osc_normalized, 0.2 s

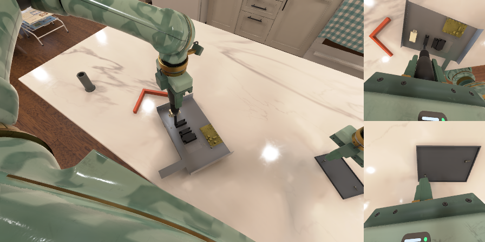R 546 -325 46, 0 1 -100, -57 -82 -1, 0. L 407 207 200, 0 1 -100, -52 -85 -1, 34. Base. Head 28 58. Camera 127 33 600, 47 25 -85, 47 -88 0

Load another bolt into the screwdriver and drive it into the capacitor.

[0.006, -0.012, -0.055, -0.013, 0.004, 0.054, 1.00, 0.000, 0.000, 0.000, 0.000, 0.000, 0.000, 0.55, 0.000, 0.000, 0.000, 0.000, 0.000]
